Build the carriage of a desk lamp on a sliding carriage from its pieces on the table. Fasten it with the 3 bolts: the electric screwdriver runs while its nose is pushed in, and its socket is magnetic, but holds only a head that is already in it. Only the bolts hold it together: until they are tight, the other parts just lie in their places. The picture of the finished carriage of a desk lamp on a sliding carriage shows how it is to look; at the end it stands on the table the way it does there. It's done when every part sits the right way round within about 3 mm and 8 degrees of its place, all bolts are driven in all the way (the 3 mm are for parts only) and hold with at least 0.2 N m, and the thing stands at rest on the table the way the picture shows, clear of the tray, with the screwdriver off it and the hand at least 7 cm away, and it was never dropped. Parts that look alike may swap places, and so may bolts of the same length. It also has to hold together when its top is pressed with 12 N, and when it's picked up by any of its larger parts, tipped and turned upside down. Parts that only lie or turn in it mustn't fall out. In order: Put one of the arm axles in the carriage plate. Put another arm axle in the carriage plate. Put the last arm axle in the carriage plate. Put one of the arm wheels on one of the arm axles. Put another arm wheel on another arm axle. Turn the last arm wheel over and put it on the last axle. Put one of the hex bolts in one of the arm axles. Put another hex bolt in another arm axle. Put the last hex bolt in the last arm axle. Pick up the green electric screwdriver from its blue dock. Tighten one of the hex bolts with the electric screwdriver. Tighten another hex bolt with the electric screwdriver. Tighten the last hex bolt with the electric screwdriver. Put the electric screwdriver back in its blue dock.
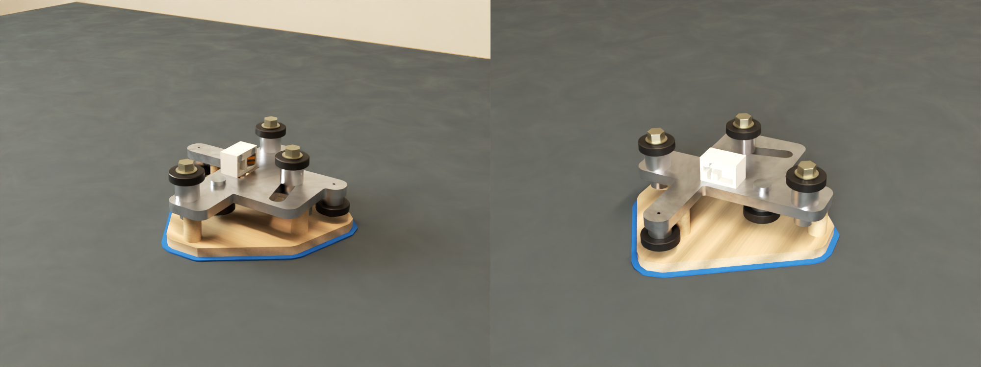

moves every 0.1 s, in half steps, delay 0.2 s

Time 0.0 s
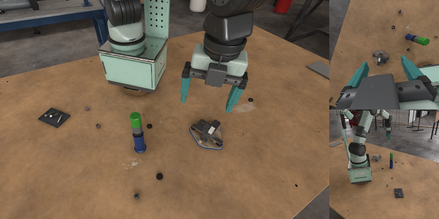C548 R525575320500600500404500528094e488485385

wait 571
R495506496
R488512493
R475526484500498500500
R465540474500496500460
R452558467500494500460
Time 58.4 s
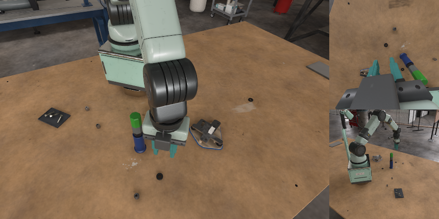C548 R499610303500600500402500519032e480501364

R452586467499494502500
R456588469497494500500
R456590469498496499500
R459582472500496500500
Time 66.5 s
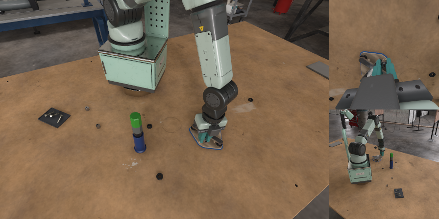C548 R543642338500600499402500480016e512515371

hold
hold
hold
hold
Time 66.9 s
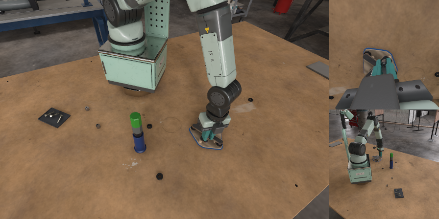C548 R545643339501600499402500479016e513515372

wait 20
R500502500
R498504499499500502500
R498508499
R498512499
R497512500
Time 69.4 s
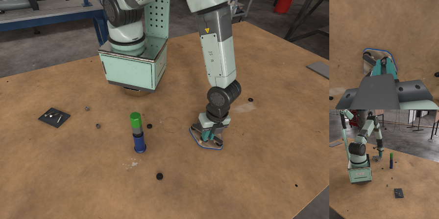C548 R544644339500600499402500479016e514516372

hold
R500504500500500500515
R500502500500500500511
hold
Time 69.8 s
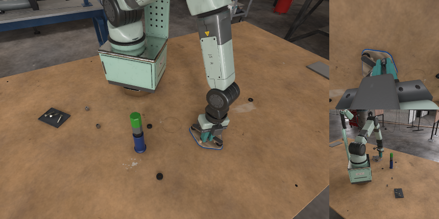C548 R544645339500600499402500479027e514517371

hold
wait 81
R500494500
R500486500
R495474496
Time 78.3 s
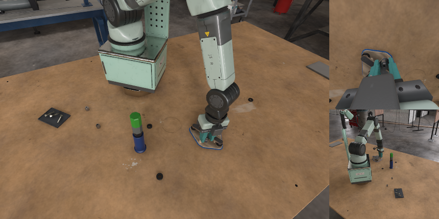C548 R544645339500600499402500479027e514517371

R487464488
R472458471
R454460458500502500500
R439468445
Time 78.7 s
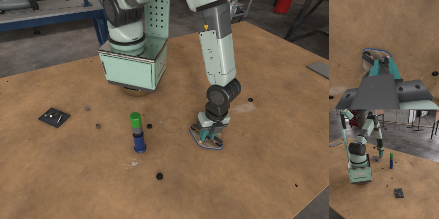C548 R541638336500600499402500479027e510512371

R426476435500502500505
R416476435
R410472440
R404472451
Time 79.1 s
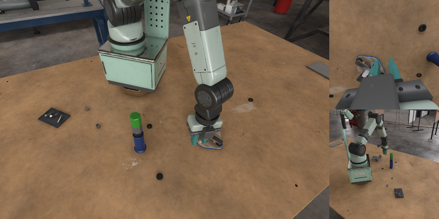C548 R526632324500600499402500481032e498508366

R404476461500502500500
R398478469
R400478478
R395478487
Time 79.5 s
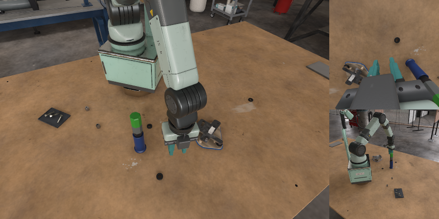C548 R507627315500600498402500482032e483504363

R395478497502502501500
R395478507
R396476515
R402484527500502500500
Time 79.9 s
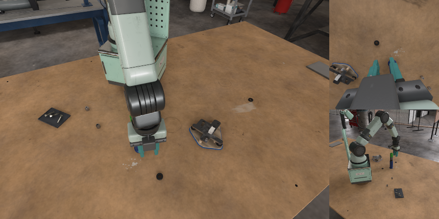C548 R484622313500600499402500483032e469499364

R403492537
R407506548
R415522557
R425536561
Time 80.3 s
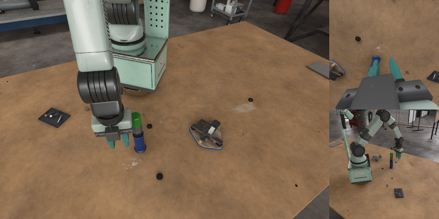C548 R460620322500600499401500484032e456494369

R432544564500502500500
R438552566
R439560572502502501500
R447562575
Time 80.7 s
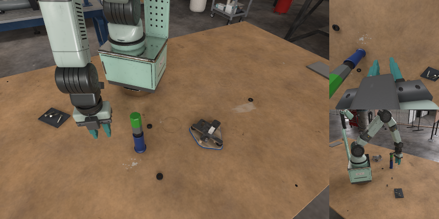C548 R445629335500600499401500484032e446495369

R453560577
R458554573500502500500
R469544562
R478532546
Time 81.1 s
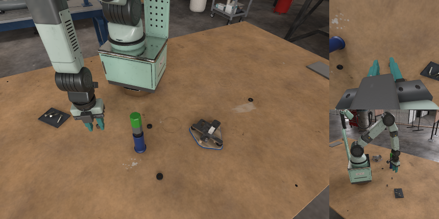C548 R436641350500600500401500485032e438503365

R487520528
R494510515
hold
hold
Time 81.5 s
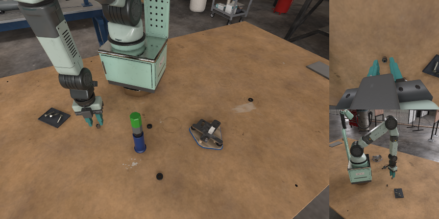C548 R431647359500600499401500486032e434507363

hold
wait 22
R500504500
R500508500
R500516500
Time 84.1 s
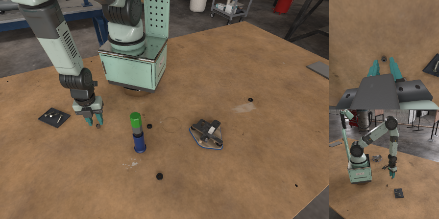C548 R431647359500600500401500486032e434507362

R500524500
R500524500
R500524500
R500516500
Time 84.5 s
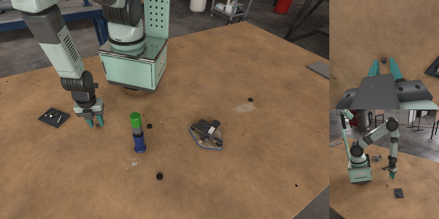C548 R431651359500600500401500486032e434511359

R500508500
R498502499497500500500
R500502500497500500469
R500500500500500500500
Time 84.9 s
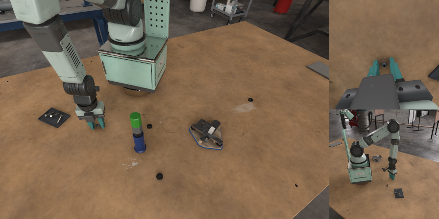C548 R431654359500600499401500485032e434513358

hold
hold
hold
hold
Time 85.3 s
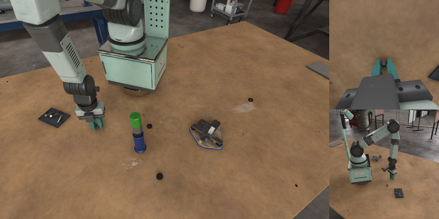C548 R431654359500600499401500485016e434514358

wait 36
R503494500
R510486500
R525472496
R542460494
R562450494
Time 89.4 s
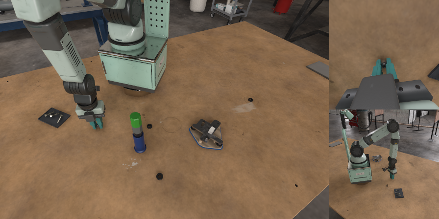C548 R433652358500600499401500485016e436510359

R579444494
R588440493
R588442496
R591442495
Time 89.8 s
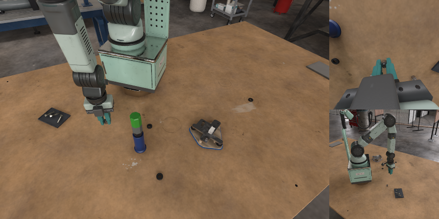C548 R447641357500600499401499485016e451499364

R590442493
R588446493
R592446494
R593458492
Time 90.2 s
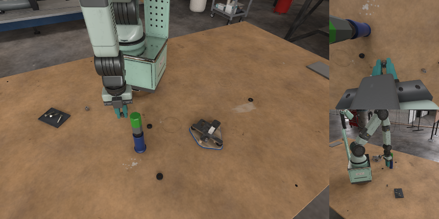C548 R467628356500600499401500485016e467488375

R598472489
R601494488
R603512489
R603526492
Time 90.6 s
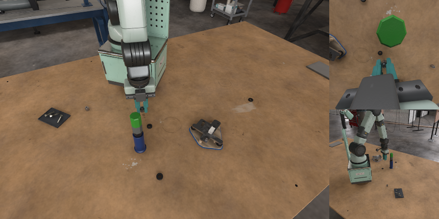C548 R487620354500600499401500486016e481486382

R604530495
R606532499
R606532502501498498500
R608532506
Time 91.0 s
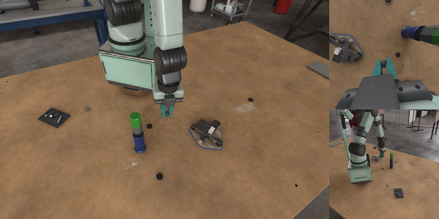C548 R510625352500600499401500486016e497493381

R604528508
R606528512
R604528515
R601528518
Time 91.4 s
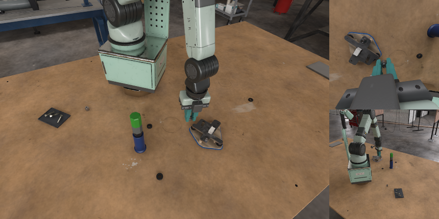C548 R533632353500600500401500485016e513502383

R594526521
R577528520
R558528516
R533524510
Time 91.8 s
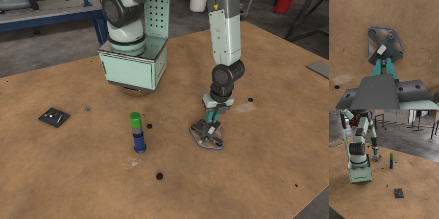C548 R554638357500600500401500485016e525511388

R517518508
hold
hold
hold
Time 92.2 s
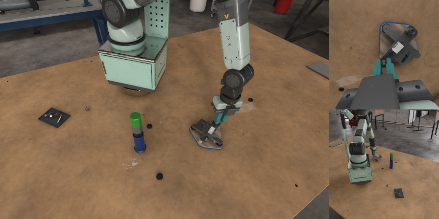C548 R561643359500600499401500485016e528515389

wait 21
R501502498
R501506498499500502500
R500508500
R499510502
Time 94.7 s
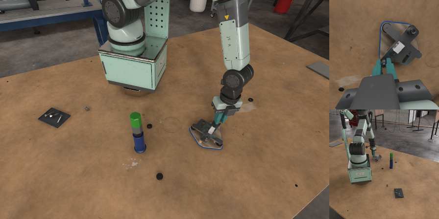C548 R561643359500600499401500485016e529515389

R498510499
R498508499
R500504500500502500514
R500502500500500500510
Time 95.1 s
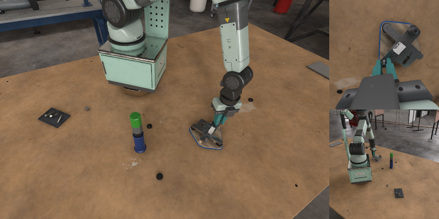C548 R561645359500600499401500485016e529517389

hold
hold
hold
hold
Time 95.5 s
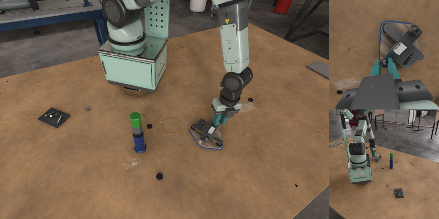C548 R561645359500600499401500485025e530517389

R496500499499502502500
hold
hold
hold
hold
